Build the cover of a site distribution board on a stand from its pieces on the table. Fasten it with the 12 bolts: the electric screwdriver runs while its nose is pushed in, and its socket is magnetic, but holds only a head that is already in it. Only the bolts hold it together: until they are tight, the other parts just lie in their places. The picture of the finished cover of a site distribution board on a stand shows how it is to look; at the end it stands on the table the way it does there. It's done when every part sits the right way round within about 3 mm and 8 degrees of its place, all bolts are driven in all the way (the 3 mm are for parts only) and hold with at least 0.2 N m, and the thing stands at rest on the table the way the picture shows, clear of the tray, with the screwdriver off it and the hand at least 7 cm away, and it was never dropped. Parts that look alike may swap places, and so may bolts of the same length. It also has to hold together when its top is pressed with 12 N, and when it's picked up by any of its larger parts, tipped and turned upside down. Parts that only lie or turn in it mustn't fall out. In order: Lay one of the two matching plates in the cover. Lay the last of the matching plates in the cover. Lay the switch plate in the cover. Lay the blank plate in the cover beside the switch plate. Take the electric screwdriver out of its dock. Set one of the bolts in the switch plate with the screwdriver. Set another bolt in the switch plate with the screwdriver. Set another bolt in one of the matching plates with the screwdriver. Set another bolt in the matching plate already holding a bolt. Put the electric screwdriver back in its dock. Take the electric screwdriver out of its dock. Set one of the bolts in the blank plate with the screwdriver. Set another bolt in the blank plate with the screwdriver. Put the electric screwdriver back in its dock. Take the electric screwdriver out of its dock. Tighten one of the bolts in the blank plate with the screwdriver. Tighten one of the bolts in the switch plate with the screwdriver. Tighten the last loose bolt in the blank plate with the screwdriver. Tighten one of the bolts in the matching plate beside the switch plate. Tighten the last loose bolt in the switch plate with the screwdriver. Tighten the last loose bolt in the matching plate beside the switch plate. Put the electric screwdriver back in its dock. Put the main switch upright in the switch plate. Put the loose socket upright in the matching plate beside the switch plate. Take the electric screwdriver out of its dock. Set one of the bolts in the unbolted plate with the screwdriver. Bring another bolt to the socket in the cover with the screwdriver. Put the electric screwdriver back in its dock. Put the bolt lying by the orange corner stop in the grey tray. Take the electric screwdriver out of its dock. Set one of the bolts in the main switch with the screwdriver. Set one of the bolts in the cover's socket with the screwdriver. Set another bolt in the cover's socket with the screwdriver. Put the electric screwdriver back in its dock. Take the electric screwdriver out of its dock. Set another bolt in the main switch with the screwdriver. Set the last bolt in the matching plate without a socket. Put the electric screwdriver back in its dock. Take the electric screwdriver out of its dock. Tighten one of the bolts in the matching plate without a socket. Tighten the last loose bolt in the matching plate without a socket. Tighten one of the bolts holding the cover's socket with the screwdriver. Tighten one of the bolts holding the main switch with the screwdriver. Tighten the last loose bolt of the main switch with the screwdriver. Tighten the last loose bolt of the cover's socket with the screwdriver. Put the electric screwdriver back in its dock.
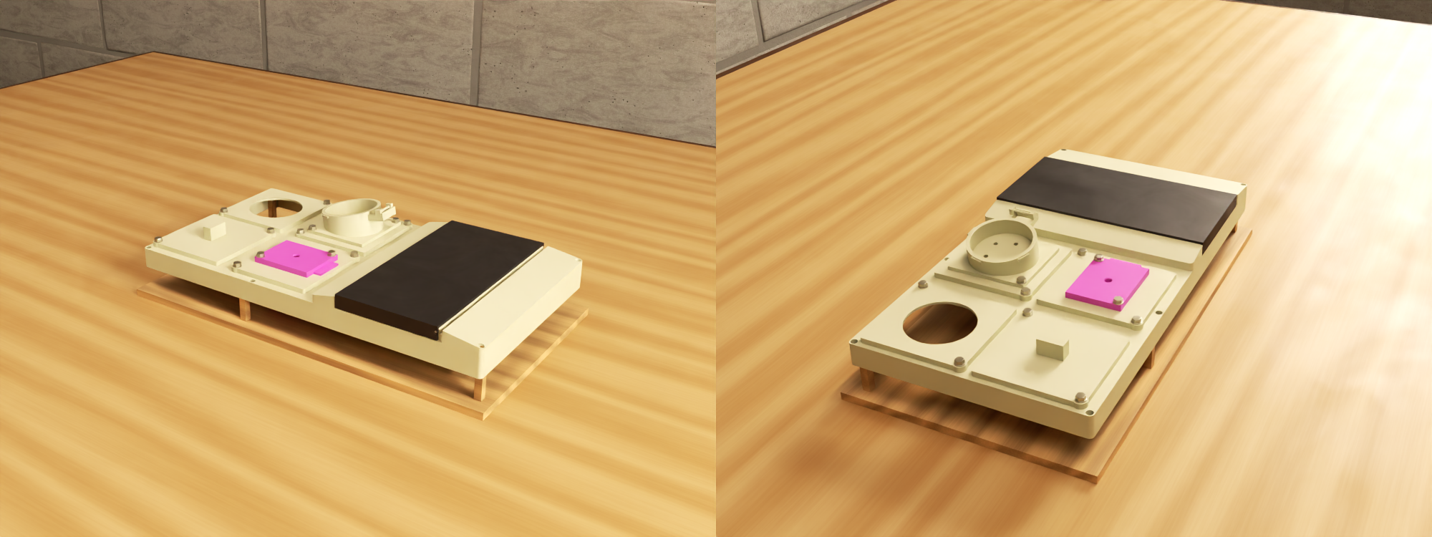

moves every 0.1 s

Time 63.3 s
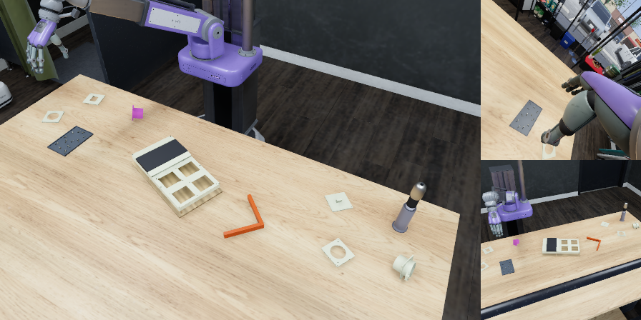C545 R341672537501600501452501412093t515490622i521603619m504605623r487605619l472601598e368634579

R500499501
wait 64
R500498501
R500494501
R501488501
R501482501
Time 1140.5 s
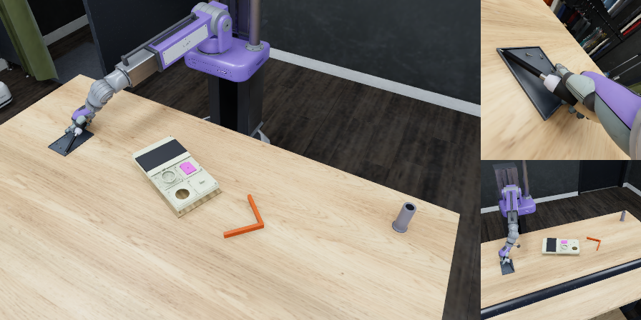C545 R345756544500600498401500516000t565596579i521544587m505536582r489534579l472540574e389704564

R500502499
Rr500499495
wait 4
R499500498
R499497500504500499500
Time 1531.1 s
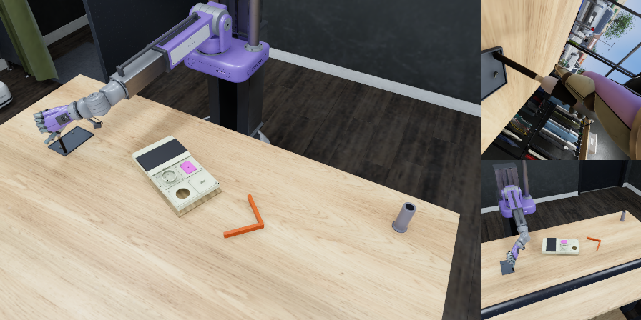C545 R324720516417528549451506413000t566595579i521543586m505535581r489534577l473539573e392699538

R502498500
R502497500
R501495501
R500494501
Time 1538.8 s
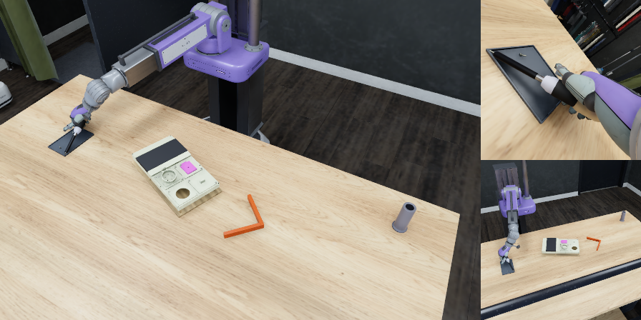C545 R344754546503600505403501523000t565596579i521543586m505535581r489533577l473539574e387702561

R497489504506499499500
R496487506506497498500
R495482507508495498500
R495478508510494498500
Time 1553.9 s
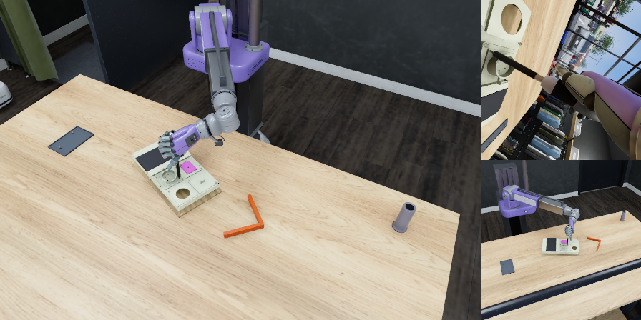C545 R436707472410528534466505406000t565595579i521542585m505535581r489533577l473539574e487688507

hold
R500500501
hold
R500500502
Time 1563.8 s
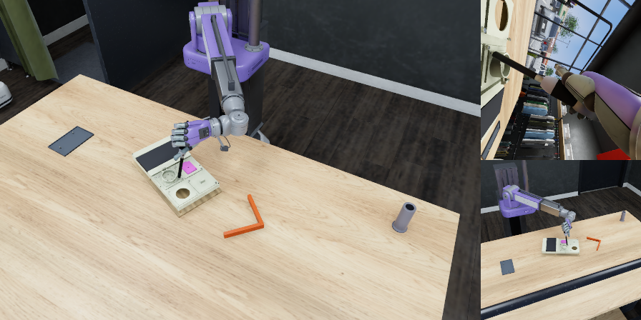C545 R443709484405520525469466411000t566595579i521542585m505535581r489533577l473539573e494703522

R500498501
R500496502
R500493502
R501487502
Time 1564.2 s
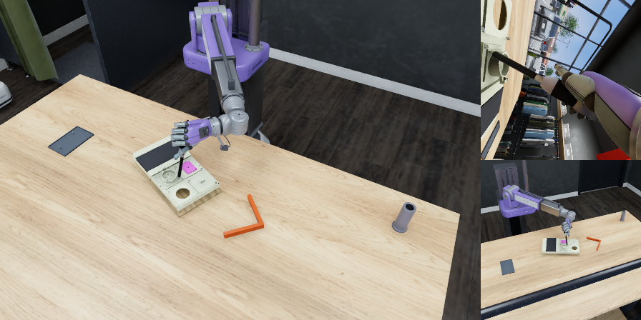C545 R443708484405520526469466411000t566595579i521542586m505535581r489533577l473539573e494702522

R501480501
R501474501
R500471501
R499471500
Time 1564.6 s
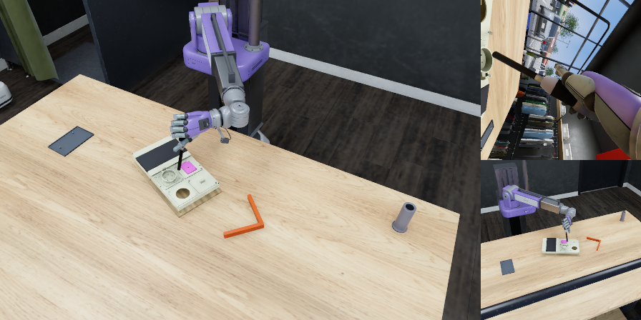C545 R443699484405520526469466411000t566595579i521542586m505535581r489533577l473539573e494694522

R498476500
R498482500
R499488501
hold
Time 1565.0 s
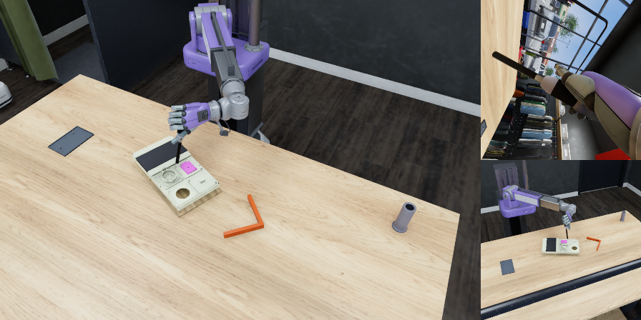C545 R443691483405520526469466411000t566595579i521542586m505535581r489533577l473539573e494687522

hold
hold
R499498501
hold
B500501500
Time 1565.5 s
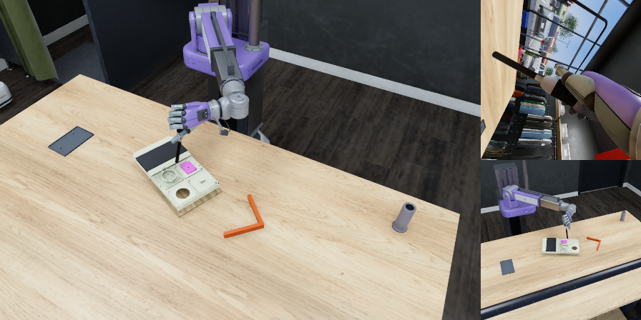C545 R443691483405520525469466411000t566595579i521542586m505535581r489533577l473539573e494687522

B500506500
B500515500
B500526500
B499536499
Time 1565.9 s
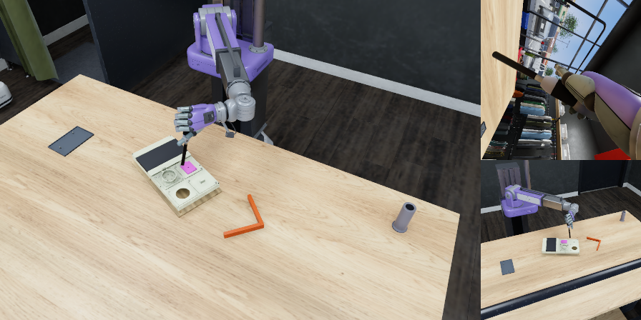C545 R450691479405520525469466411000t566595579i521542586m505535581r489533577l473539573e499687519

B499545499
B499552500
B499558500
B499563499
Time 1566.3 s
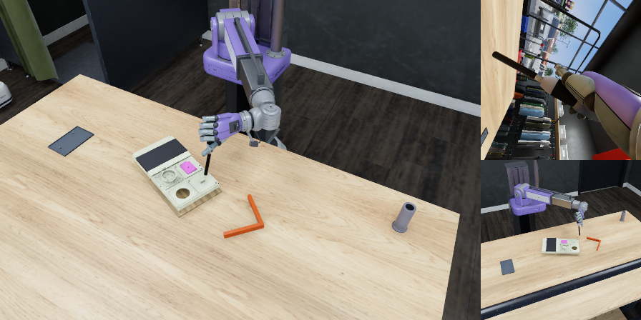C545 R470691468405520526469466411000t566595579i521542586m505535581r489533577l473539573e518687508

B499566499
B499569499
B499567499
B499565500
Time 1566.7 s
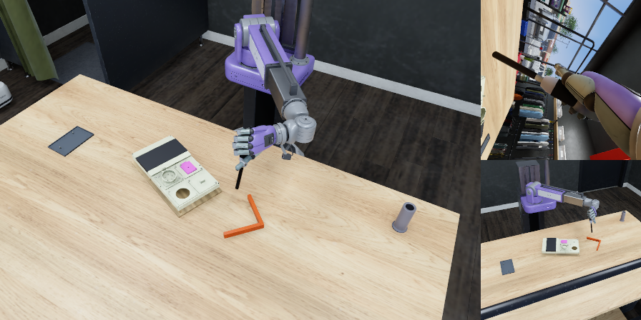C545 R495691454406520526468466411000t566595579i521542586m505535581r489533577l473539573e543687494

B499561500
B500555499
B500549499
B499541500
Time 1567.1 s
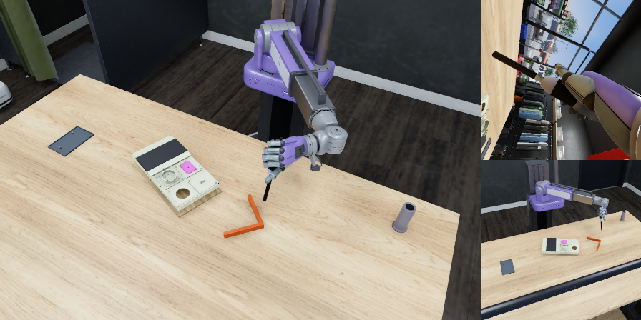C545 R515691443406520526468466412000t566595579i521542586m505535581r489533577l473539573e564687482

B499531500
B500521500
B500510500
hold
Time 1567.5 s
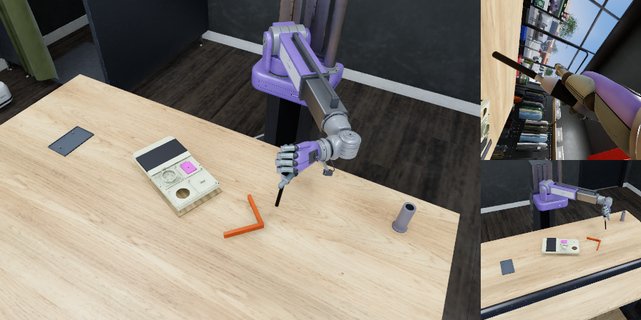C545 R521691439406520526468466412000t566595579i521542586m505535581r489533577l473539573e572687478

hold
hold
hold
hold
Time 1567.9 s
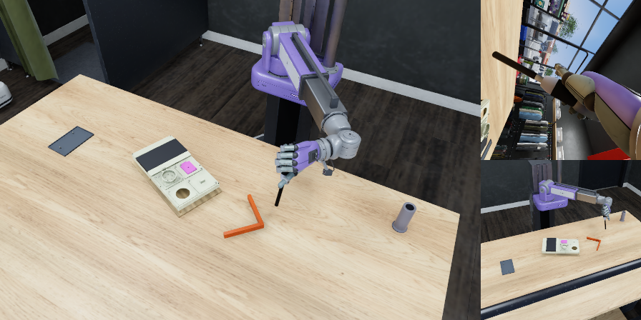C545 R521691439406520526468466412000t566595579i521542586m505535581r489533577l473539573e572687478

hold
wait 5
R500496502
R501494502500500499500
R501492501502500498500
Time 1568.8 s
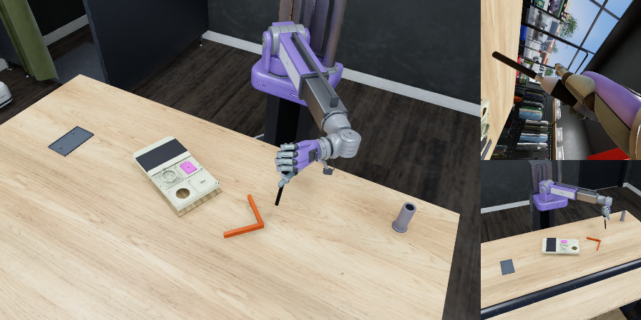C545 R521690439406520526468466411000t566595579i521542586m505535581r489533577l473539573e572686478

R500491499504500497500
R498489496507500496500
R497488492509500494500
R496491488511500493500
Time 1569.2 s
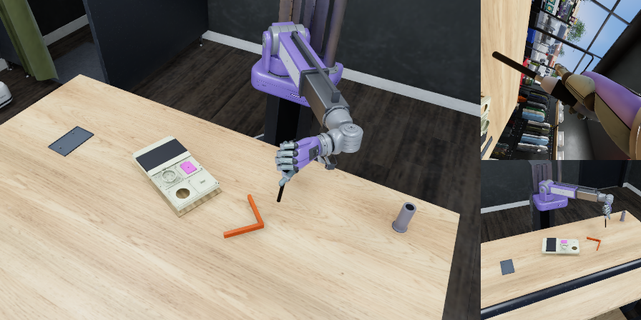C545 R521686437407523528467477409000t566595579i521542586m505535581r489533577l473539573e572680475

R496493485513499492500
R500494483513498492500
R508494483511497493500
R518495485508495495500
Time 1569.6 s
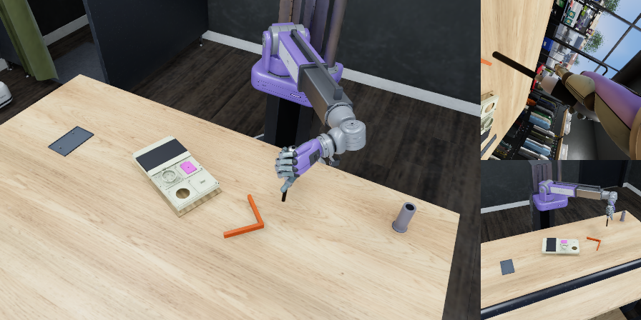C545 R522685430409527531467498406000t566595579i521542586m505535581r489533577l473539573e571671466

R528495487506493496500
R539496488503492497500
R547497489501491499500
R550498491500490499500
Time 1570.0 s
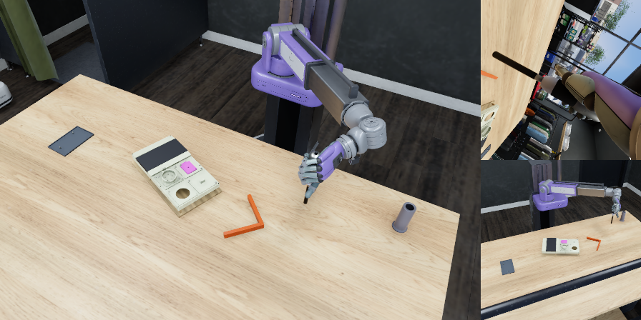C545 R537684424407528522478505403000t566595579i521542586m505535581r489533577l473539573e583668464

R551498492500489499500
R549498494499489499500
R549498496499489500500
R551498498500489500500
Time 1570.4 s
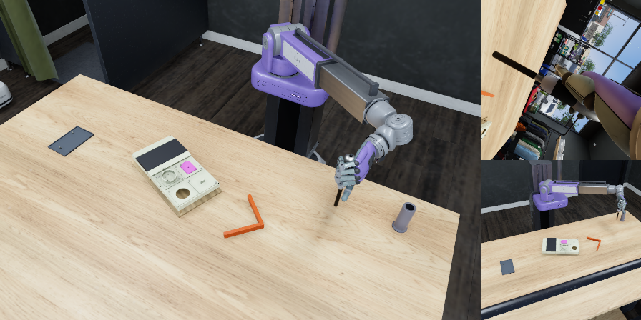C545 R559684420404528507494505400000t566595579i521542586m505535581r489533577l473539573e599668468

R552498498500489499500
R550499500500490499500
R549500502500490499500
R548501503500491499500
